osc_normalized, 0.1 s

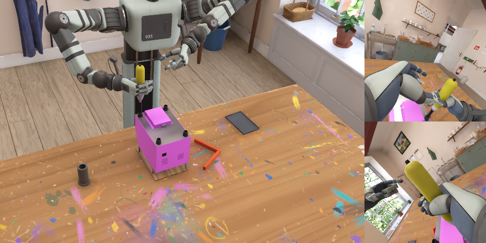R 515 -152 341, 2 100 3, 100 -2 1, 0, tips 11 48 96, 17 36 102, 4 32 100, -10 36 101. L 517 -103 420, -2 -94 -34, -100 2 0, 34, tips 12 -7 104, 12 -72 105, 6 -36 63, -8 -34 55. Base. Camera 1753 -579 1218, -71 32 -63, 37 93 7

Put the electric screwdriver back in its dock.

[0.000, 0.000, 0.000, 0.000, 0.000, 0.000, 0.99, 0.000, 0.000, 0.000, 0.000, 0.000, 0.000, 0.000, 0.000, 0.000, 0.000, 0.000, 0.000, 0.000, 0.000, 0.000, 0.000, 0.000, 0.000, 0.16, 0.000, 0.000, 0.000, 0.000, 0.000, 0.000, 0.000, 0.000, 0.000, 0.000, 0.000, 0.000, 0.000, 0.000, 0.000]
